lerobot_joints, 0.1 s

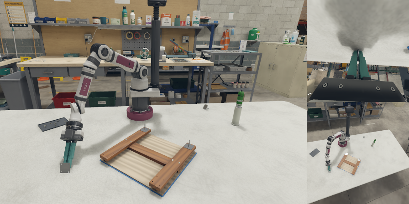R joints 45 58 97 105 34 -155, 466 -318 776, 71 -8 -70, 12 99 0, 5. Camera 1093 -66 1278, -92 13 -36, 13 99 2
{"j1.pos": 45.4, "j2.pos": 57.7, "j3.pos": 96.8, "j4.pos": 105.3, "j5.pos": 34.3, "j6.pos": -155.4, "grip.pos": 6}

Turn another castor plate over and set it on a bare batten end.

{"j1.pos": 45.4, "j2.pos": 57.5, "j3.pos": 96.9, "j4.pos": 105.2, "j5.pos": 34.3, "j6.pos": -155.3, "grip.pos": 0}
